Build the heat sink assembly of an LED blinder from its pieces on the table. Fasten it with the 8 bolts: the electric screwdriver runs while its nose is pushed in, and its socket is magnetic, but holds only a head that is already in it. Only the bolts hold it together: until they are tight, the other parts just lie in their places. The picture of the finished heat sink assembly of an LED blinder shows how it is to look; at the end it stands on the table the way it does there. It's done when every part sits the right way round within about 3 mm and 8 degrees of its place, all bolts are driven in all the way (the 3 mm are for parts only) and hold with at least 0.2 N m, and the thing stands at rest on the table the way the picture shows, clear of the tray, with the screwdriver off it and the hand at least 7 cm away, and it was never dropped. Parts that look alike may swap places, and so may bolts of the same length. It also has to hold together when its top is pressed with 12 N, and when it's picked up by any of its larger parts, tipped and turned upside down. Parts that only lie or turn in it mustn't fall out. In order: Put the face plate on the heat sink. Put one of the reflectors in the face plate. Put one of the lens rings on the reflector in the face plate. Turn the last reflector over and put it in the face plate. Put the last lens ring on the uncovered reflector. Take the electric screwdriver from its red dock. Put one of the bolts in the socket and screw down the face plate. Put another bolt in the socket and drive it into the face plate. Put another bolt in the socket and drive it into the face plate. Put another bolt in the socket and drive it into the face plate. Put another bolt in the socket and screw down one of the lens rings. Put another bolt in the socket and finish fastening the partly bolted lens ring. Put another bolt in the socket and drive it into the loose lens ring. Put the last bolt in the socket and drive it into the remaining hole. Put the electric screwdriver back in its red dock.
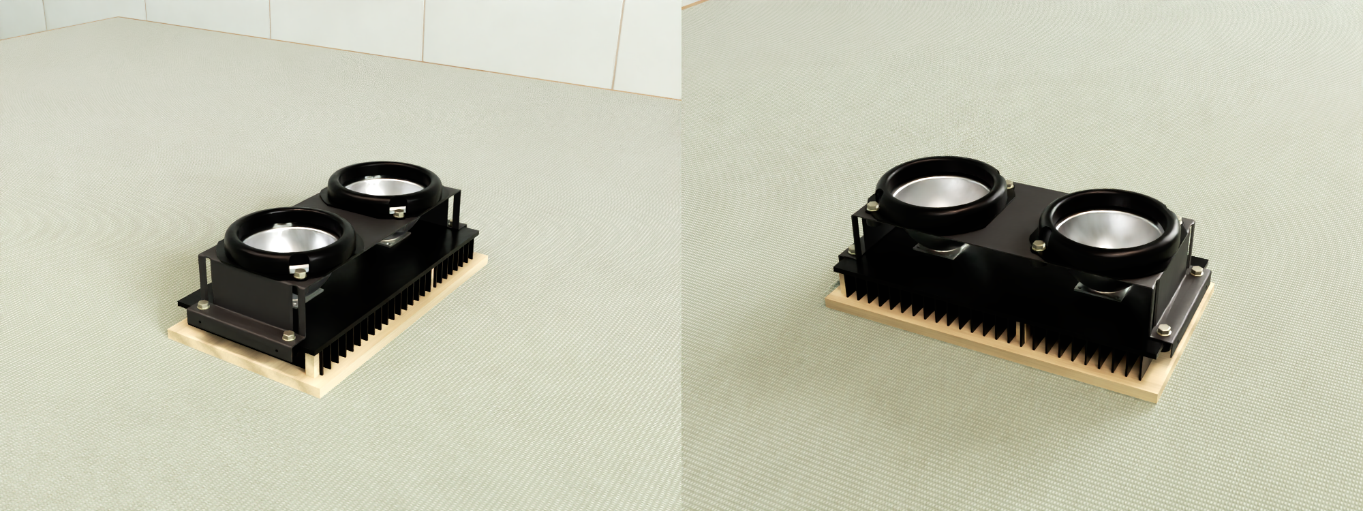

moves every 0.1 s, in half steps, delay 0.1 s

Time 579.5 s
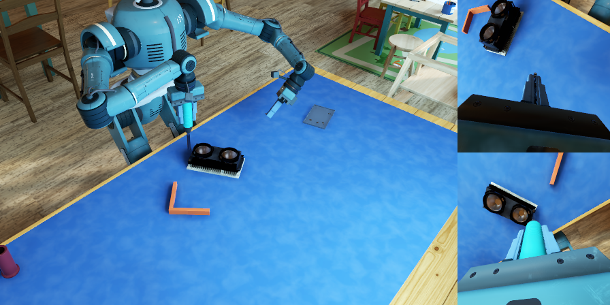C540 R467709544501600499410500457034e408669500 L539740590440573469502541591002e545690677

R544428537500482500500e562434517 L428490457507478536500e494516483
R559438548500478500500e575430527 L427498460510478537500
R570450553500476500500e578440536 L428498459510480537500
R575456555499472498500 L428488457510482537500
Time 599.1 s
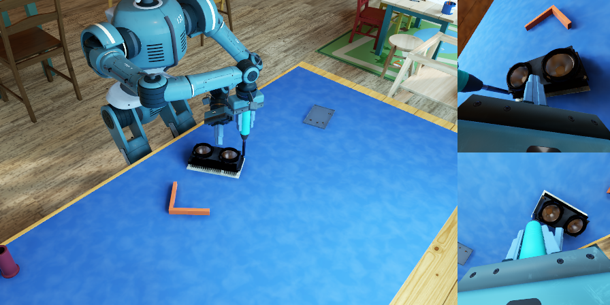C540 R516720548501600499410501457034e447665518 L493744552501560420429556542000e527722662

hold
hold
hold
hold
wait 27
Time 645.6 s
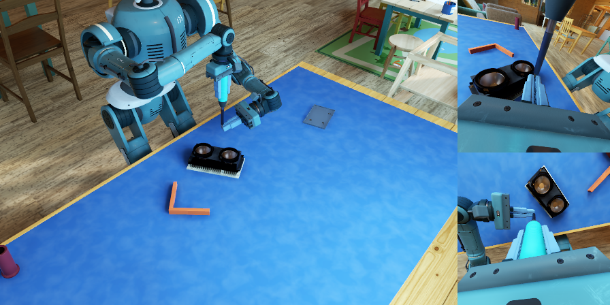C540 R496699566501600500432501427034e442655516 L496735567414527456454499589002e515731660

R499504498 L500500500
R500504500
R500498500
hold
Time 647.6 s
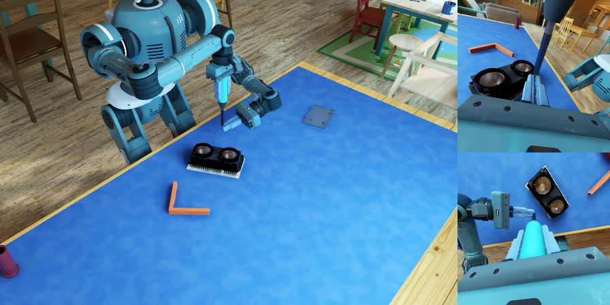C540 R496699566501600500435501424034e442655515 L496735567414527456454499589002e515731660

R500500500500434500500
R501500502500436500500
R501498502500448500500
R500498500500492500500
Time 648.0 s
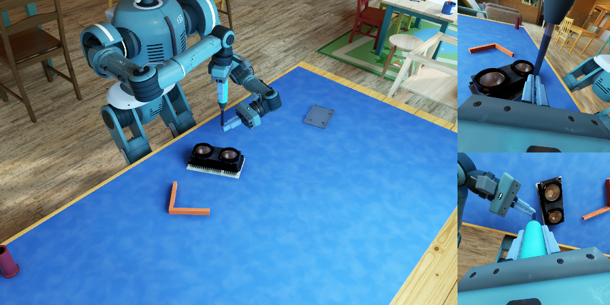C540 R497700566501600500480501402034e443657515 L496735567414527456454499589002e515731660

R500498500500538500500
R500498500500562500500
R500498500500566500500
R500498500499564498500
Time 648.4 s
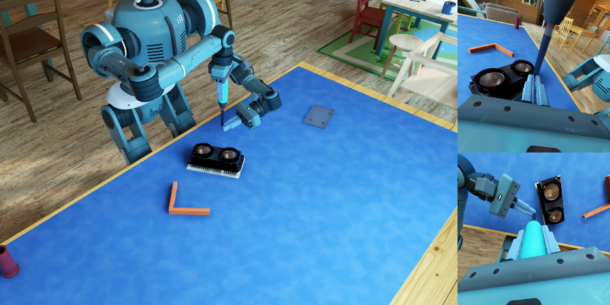C540 R497700566501600500466500406034e443657515 L496735567414527456454499589002e515731660

R498498501499564498500
R498498501500568500500
R500498500500570500500
R500498500500570500500
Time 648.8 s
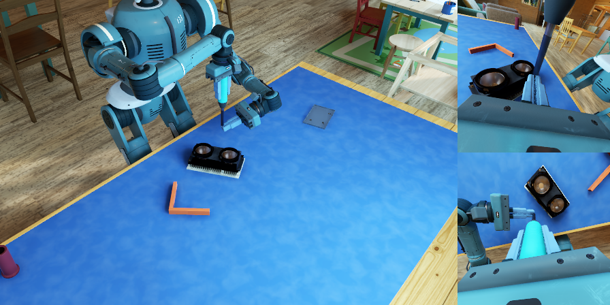C540 R496700566501600499426501433034e442656515 L496735567414527456454499589002e515731660

R500498500500562500500
R500498500500524500500
R502498499500488500500
R500498500500482500500
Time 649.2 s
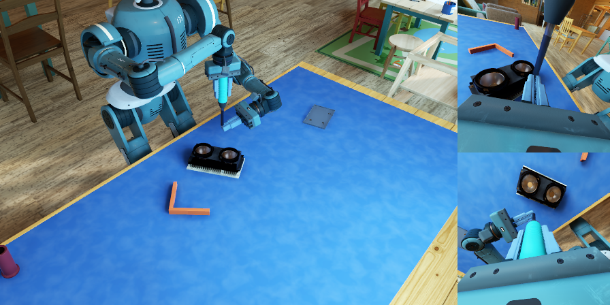C540 R496700566501600499406500466034e442655516 L496735567414527456454499589002e515731660

hold
hold
hold
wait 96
L500500500500500500514
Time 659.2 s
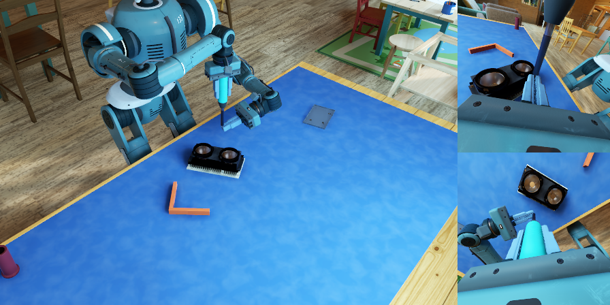C540 R496700566501600499409500458034e443655516 L496735567414527456454499589002e515731660

L500500500500500500507
hold
hold
hold
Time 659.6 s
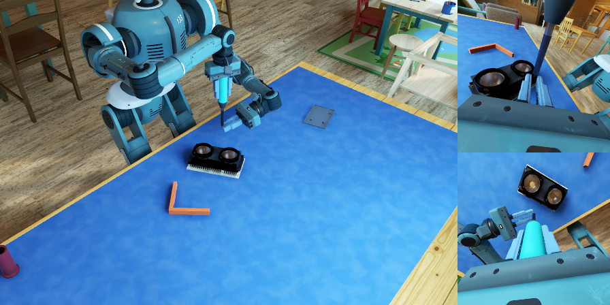C540 R496700566501600499409500458034e443655516 L496735567414527456454499589008e515731660

R500492500 L505498502
R502484499 L511494506
R502468499 L519482510502498499500
R507460495 L518470508503494497500
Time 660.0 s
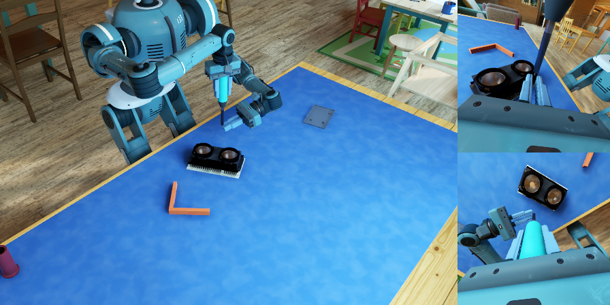C540 R496698566501600499409500458034e443654516 L497735567414527456454499589008e516730660

R522472474 L511460496509482490500
R541494452 L501462480514466486500
R549522438 L492480469516454485500
R551544438 L484500465514448486492
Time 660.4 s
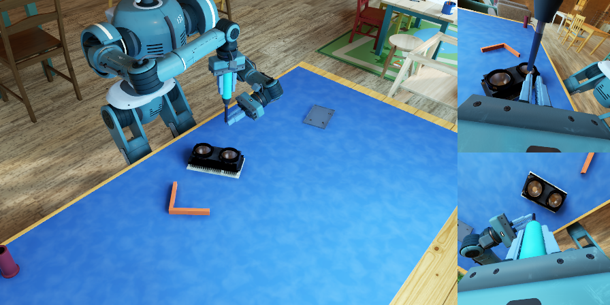C540 R501693561501600499409500458034e443652516 L499728566423535447442497582008e518729664

R545560444 L482516464511446489500
R536564454 L482524464503446492500
R520558473 L480532465499448496500
R507544491 L481538469495452498500
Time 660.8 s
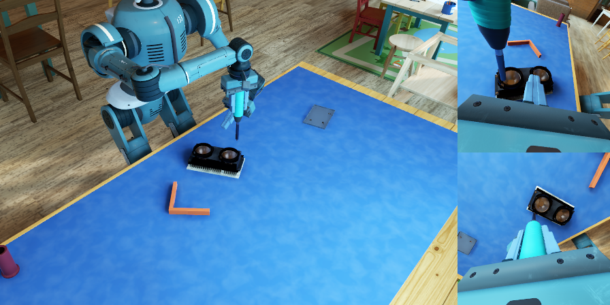C540 R510705549501600499409500458034e444658516 L496730558451545425416498554000e513732669

R502528499 L484546476494460500500
R501514502 L489550483494470500500
R501506502 L494546490496484500500
L498532494498494501500
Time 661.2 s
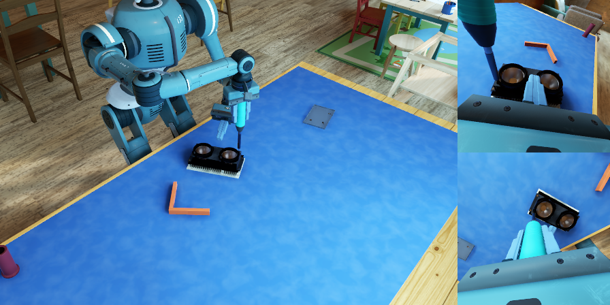C540 R512712548501600499409500458034e444662516 L493739553475542413404499528000e497738672

L500516500500498500500
hold
hold
hold
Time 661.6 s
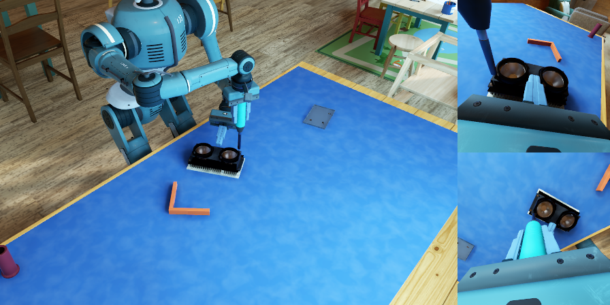C540 R512712548501600499409500458034e444662516 L493743552477541412403500525000e494739673

hold
hold
hold
hold
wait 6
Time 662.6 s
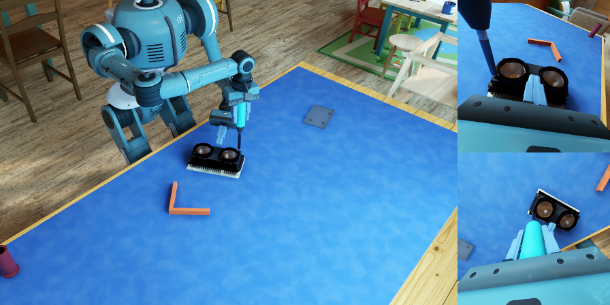C540 R512712548501600499409500458034e444662516 L493743552477541412403500525000e494739673

hold
hold
hold
hold
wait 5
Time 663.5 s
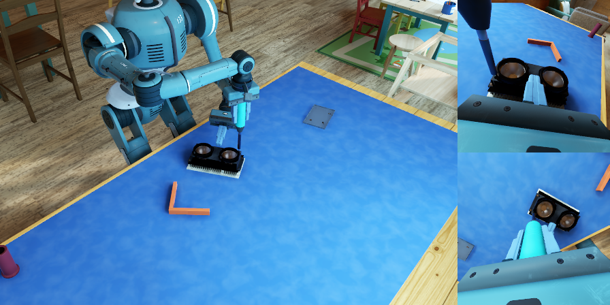C540 R512712548501600499409500458034e444662516 L493743552477541412403500525000e494739673

hold
hold
hold
hold
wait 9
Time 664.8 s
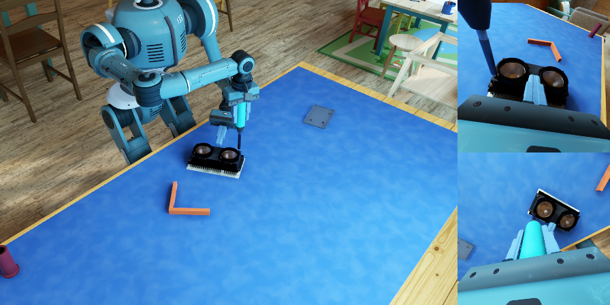C540 R512712548501600499409500458034e444662516 L493743552477541412403500525000e494739673

hold
hold
hold
hold
hold
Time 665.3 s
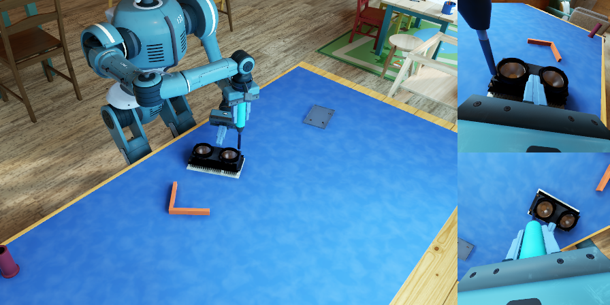C540 R512712548501600499409500458034e444662516 L493743552477541412403500525000e494739673

hold
hold
hold
hold
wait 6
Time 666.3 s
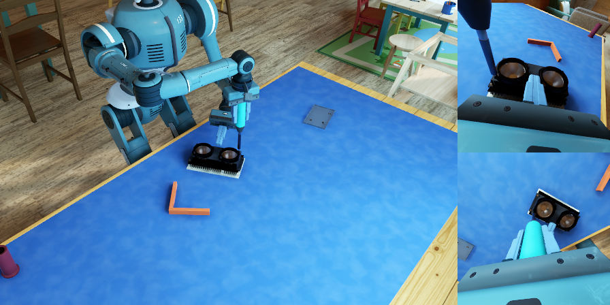C540 R512712548501600499409500458034e444662516 L493743552477541412403500525000e494739673

hold
hold
hold
hold
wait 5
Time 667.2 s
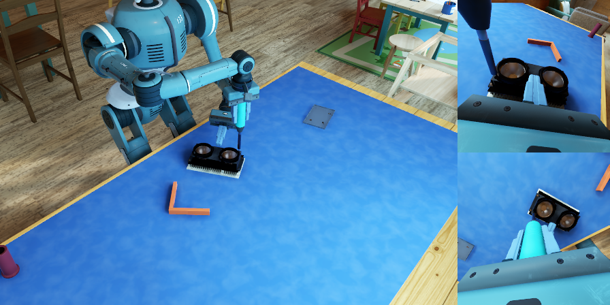C540 R512712548501600499409500458034e444662516 L493743552477541412403500525000e494739673

hold
hold
hold
hold
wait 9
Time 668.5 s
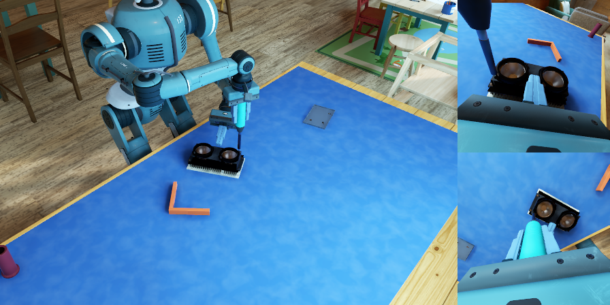C540 R512712548501600499409500458034e444662516 L493743552477541412403500525000e494739673

hold
hold
hold
hold
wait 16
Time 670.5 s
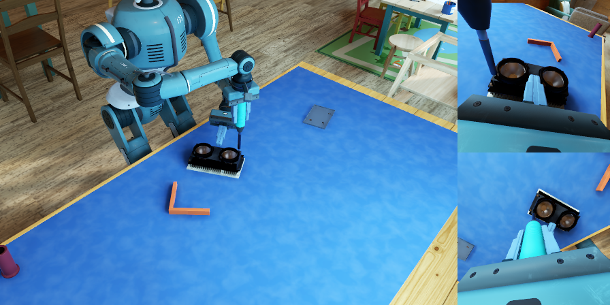C540 R512712548501600499409500458034e444662516 L493743552477541412403500525000e494739673

hold
hold
hold
hold
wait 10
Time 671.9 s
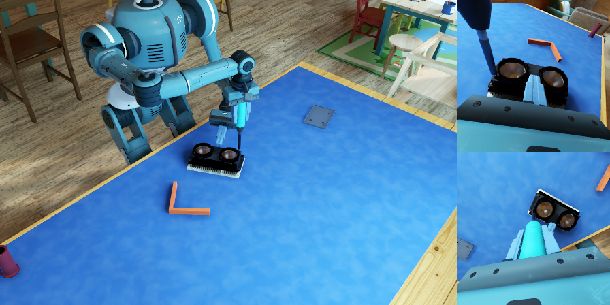C540 R512712548501600499409500458034e444662516 L493743552477541412403500525000e494739673

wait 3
R497498499 L500502500
R497500497 L499504498
R497504499 L499506498
R498506501 L500506500
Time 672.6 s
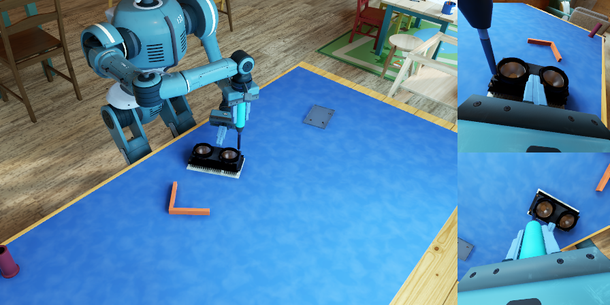C540 R511712548501600499409500458034e444662516 L493744552477541412403500525000e494739673

R500504500 L500508500
R500502500 L498508501
R500502500 L498506501
L500504500
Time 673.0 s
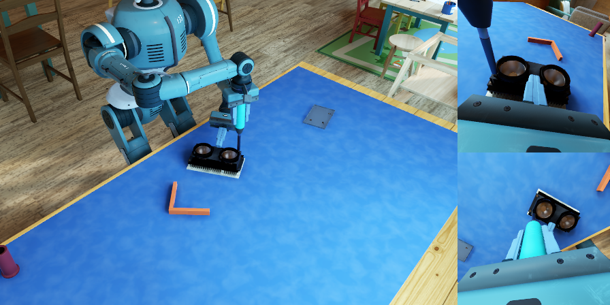C540 R511714548501600499409500458034e444663516 L492745552477541412403500525000e493739673

R501500502 L502506499
R501500502 L500510500
R500500500 L501512502
R500500500 L501514502
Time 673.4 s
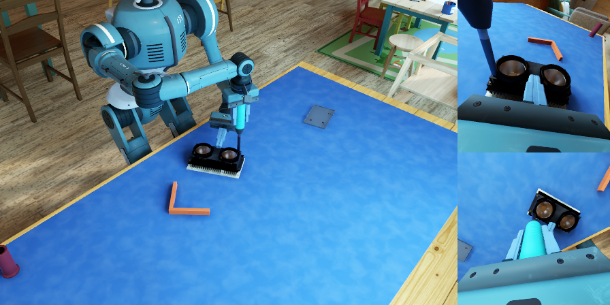C540 R511714548501600499409500458034e444663516 L493746552477540411403500525000e493739674

hold
hold
hold
hold
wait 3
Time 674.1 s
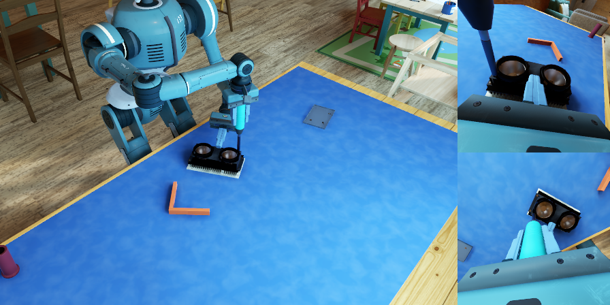C540 R511714548501600499409500458034e444663516 L493746552477539411403500525000e493739674

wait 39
R499498498
R501496497
hold
hold
R502498499
hold
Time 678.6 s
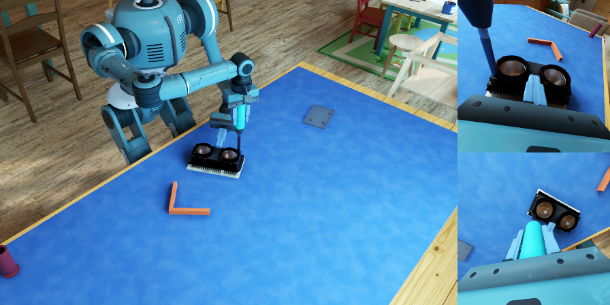C540 R511714548501600499409500458034e444663516 L493746552477539411403500525000e493739674

hold
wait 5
R499500498
R501504497
R501510497
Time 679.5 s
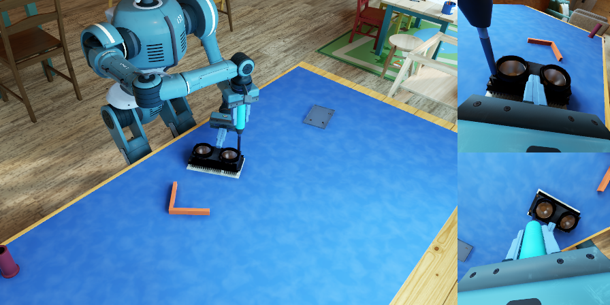C540 R511714548501600499409500458034e444663516 L493746552477539411403500525000e493739674

R502512499
R501514502
hold
hold
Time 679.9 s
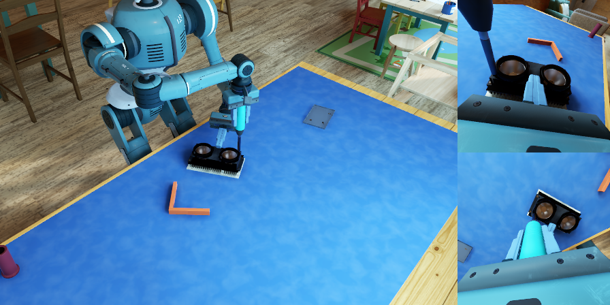C540 R511715548501600499409500458034e444664516 L493746552477539411403500525000e493739674

hold
R497510499
hold
R499510496
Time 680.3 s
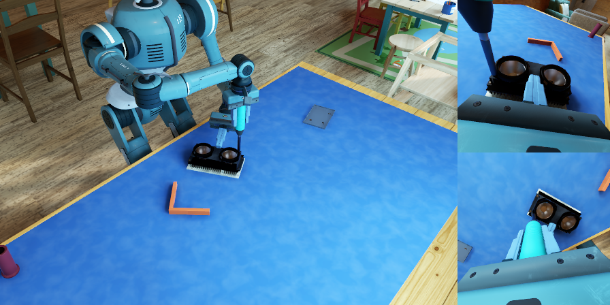C540 R511715548501600499409500458034e444664516 L493746552477539411403500525000e493739674

R501510497
R501510497
R504510499
hold
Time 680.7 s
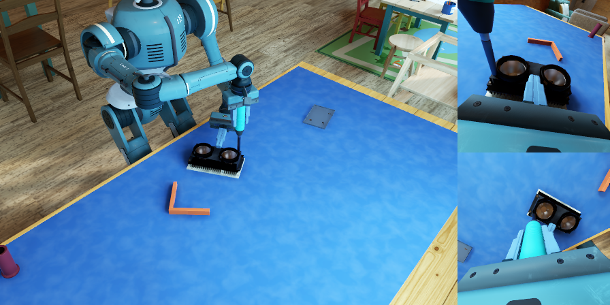C540 R511715548501600499409501458034e444664516 L493746552477539411403500525000e493739674

R503512501
hold
R501510502
hold
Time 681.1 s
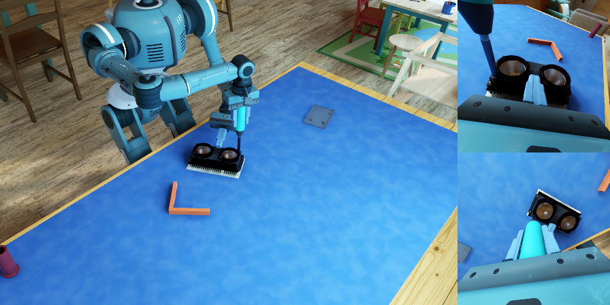C540 R511716548500600499409500458034e444664516 L493746552477539411403500525000e493739674

R500510500
R499510498
hold
R501512497
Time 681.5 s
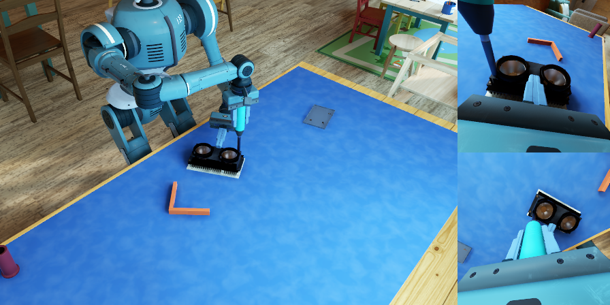C540 R511716548501600499409500458034e444664516 L493746552477539411403500525000e493739674

hold
R502510499
hold
R500512500
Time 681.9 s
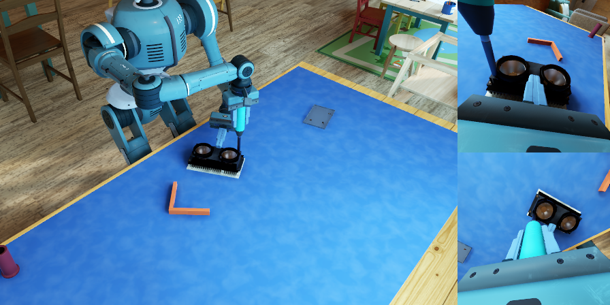C540 R511716548501600499409500458034e444664516 L493746552477539411403500525000e493739674

hold
hold
R502510499
hold
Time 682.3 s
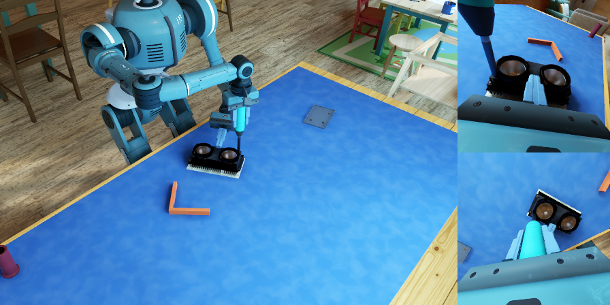C540 R511716548501600499409500458034e444664516 L493746552477539411403500525000e493739674

hold
hold
hold
hold
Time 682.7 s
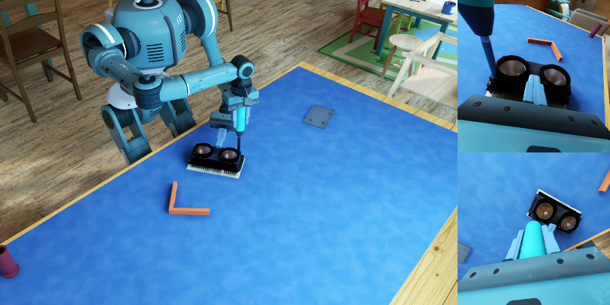C540 R511716548501600499409500458034e444664516 L493746552477539411403500525000e493739674

hold
hold
hold
R500512500
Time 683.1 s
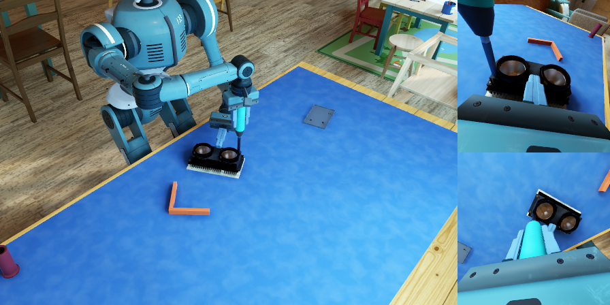C540 R511716548501600499410500457034e444664516 L493746552477539411403500525000e493739674

hold
hold
hold
hold
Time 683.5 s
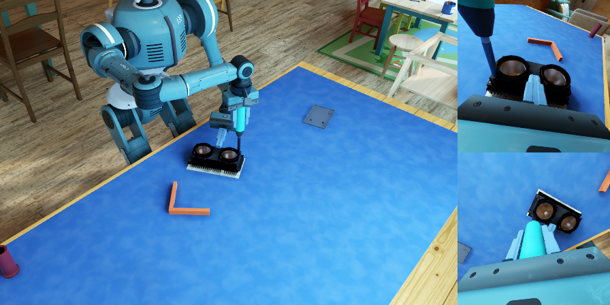C540 R511716548501600499409500458034e444664516 L493746552477539411403500525000e493739674

hold
R502512499
hold
hold
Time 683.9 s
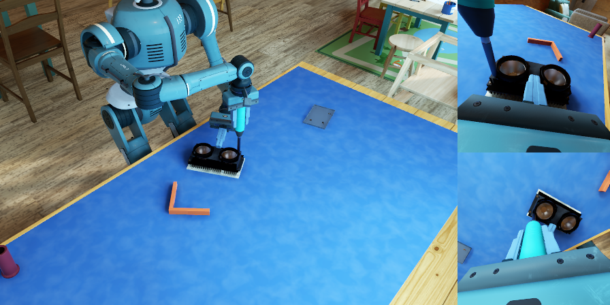C540 R511716548501600499409500458034e444665516 L493746552477539411403500525000e493739674

hold
hold
hold
hold
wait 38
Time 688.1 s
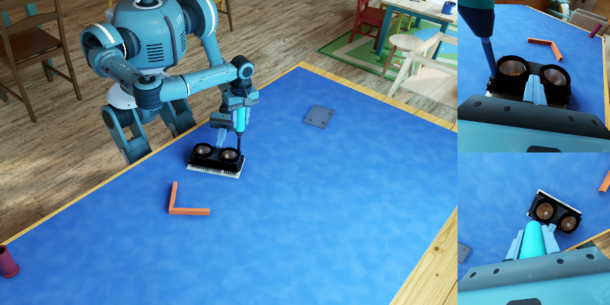C540 R511717548501600499409500458034e444665516 L493746552477539411403500525000e493739674

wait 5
R499504498
R499498498
R499488498
R500478500
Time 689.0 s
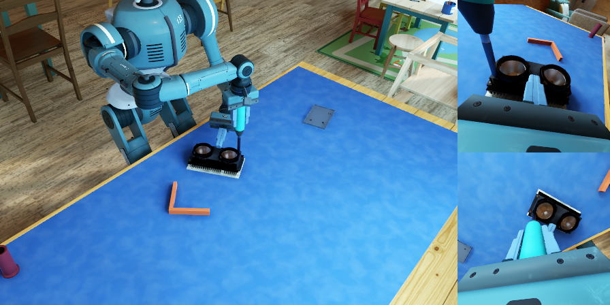C540 R511716548501600499409500458034e444664516 L493746552477539411403500525000e493739674

R500466500
R500462500 L499514503
R502466499
R502472499
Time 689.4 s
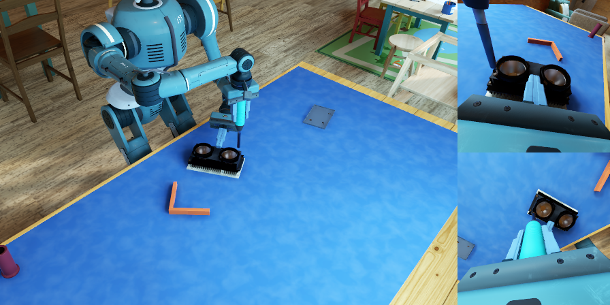C540 R511709548501600499409500458034e444661516 L493746552477539411403500525000e493739674

R500484500 L501508502
R500494500 L501498502
L502478499
L504456500501502497500
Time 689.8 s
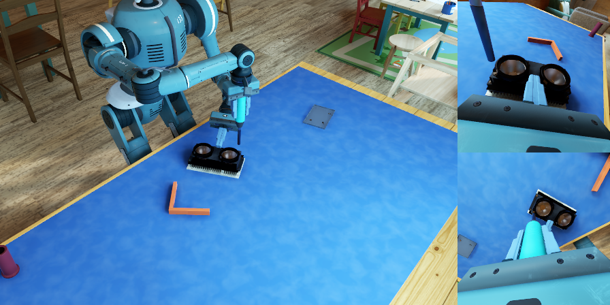C540 R511707548501600499409500458034e444660516 L493745552477541412403500525000e493739674

L521450509503506486500
L540456521506512472500
L555468526509518462500
L560480528510520460500
